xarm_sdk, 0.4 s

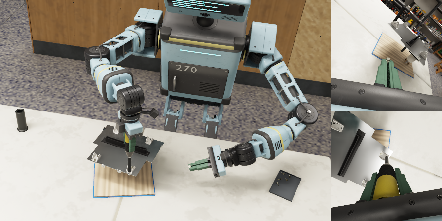R 606 -190 267, -1 0 -100, 82 57 0, 35. L 524 41 129, 20 -92 -35, -87 -33 36, 3. Base. Camera 1718 47 1291, -79 -9 -60, -16 98 7
right.set_servo_cartesian([605.9, -190.1, 267.3, -179.8, -0.4, 124.9])
right.set_gripper_position(272)
left.set_servo_cartesian([523.7, 41.1, 128.6, 133.6, -59.7, -26.9])
left.set_gripper_position(21)
base.move(0.0, 0.0, 0.0)

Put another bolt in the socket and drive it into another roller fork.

right.set_servo_cartesian([605.8, -190.1, 261.7, -179.8, -0.2, 124.8])
right.set_gripper_position(195)
left.set_servo_cartesian([530.2, 4.3, 139.1, 143.3, -72.5, -39.4])
left.set_gripper_position(0)
base.move(0.0, -0.2, 0.0)
